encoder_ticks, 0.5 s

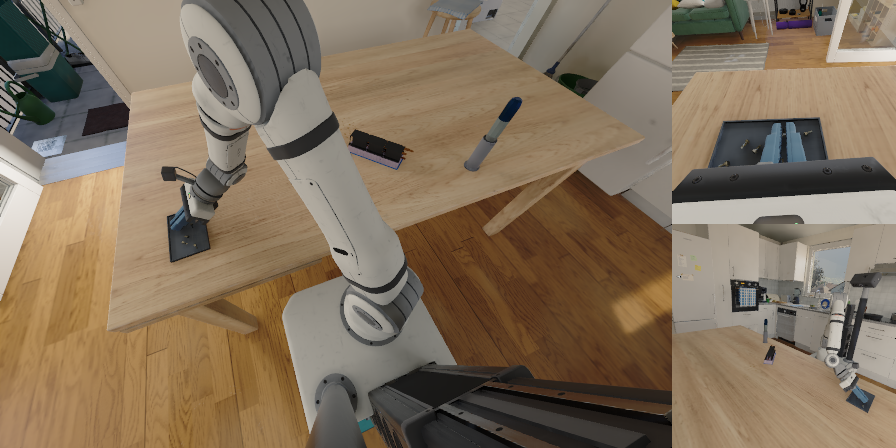R joints -31 27 121 90 48 -140, 426 410 783, -7 82 -57, 100 10 1, 6. Torso joints 291. Base. Camera -13 126 1307, 48 -18 -86, -35 -94 0
1699,2353,3420,3067,2595,458,6,291,0,0,2048

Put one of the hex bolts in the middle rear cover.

1742,2290,3432,2915,2582,536,5,291,0,0,2048
